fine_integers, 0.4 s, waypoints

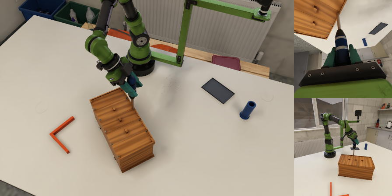R 373 139 297, 0 61 -79, -100 0 1, 38. Camera 871 370 1014, -54 -20 -82, -36 93 1
37320,13875,29749,-18375,18473,6389,3833

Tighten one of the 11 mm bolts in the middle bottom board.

37320,13922,29136,-18369,18527,6352,2833
